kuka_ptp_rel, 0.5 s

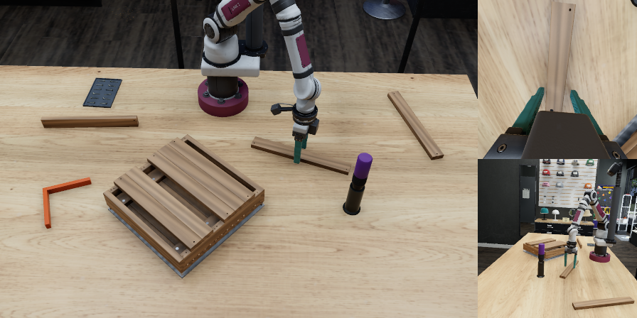R joints -44 38 117 -7 29 -35, 256 248 26, 0 1 -100, 94 -33 0, 54. Camera 1241 123 1080, -67 -4 -74, -5 100 -1

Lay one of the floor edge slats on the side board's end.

PTP_REL {A1 -1.15, A2 1.16, A3 -1.46, A4 -0.12, A5 0.34, A6 1.09}
